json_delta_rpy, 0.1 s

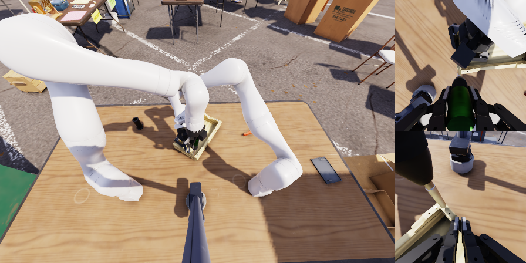R 269 43 840, -68 -13 -72, -18 98 0, 5. L 236 -2 977, -1 1 -100, 76 -65 -2, 34. Camera -90 -2 1573, 54 -2 -84, -3 -100 0

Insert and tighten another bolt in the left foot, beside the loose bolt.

{"right": {"grip": 0.09}, "left": {"position": {"x": -0.3, "y": 0.9, "z": 1.4}, "grip": 0.00}}
